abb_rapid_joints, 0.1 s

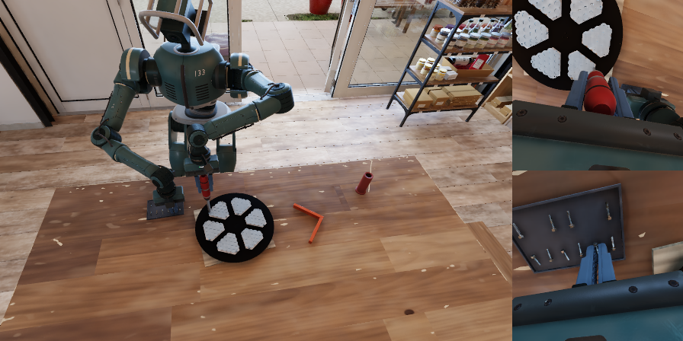R joints 63 15 -80 77 -116 87 -135, 487 -35 15, 0 0 -100, -27 96 0, 4. L joints 108 29 -109 99 -91 76 -98, 511 118 203, 25 6 -97, 24 -97 0, 30. Torso joints 364. Base. Camera 1100 282 983, -66 1 -75, -2 100 4
T_ROB_R: MoveAbsJ [63.5,14.5,-79.6,77.0,-115.8,87.3,-135.2], vmax, fine, tool0;
T_ROB_R: g_MoveTo 4.5;
T_ROB_L: MoveAbsJ [108.1,29.2,-108.9,98.6,-90.8,76.1,-97.6], vmax, fine, tool0;
T_ROB_L: g_MoveTo 29.7;
Set_torso [363.8];
Set_base [0.0,0.0,0.0];

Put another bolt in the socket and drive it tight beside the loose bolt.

T_ROB_R: MoveAbsJ [63.5,14.4,-79.7,76.8,-115.8,87.2,-135.3], vmax, fine, tool0;
T_ROB_R: g_MoveTo 7.2;
T_ROB_L: MoveAbsJ [107.8,29.3,-109.1,98.5,-90.7,75.9,-97.8], vmax, fine, tool0;
T_ROB_L: g_MoveTo 0.0;
Set_base [0.0,-0.1,0.0];
